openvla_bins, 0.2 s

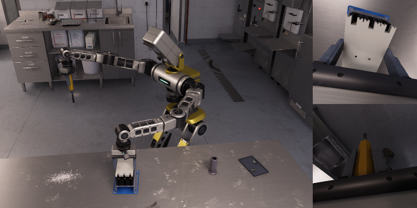R -575 -143 1961, -1 87 49, 24 -48 84, 28. L -156 313 1456, 0 87 49, -100 1 -1, 83. Base. Camera 1864, 0 -87 -49

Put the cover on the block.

128 128 128 128 128 128 0 127 128 128 128 128 128 170 128 128 128
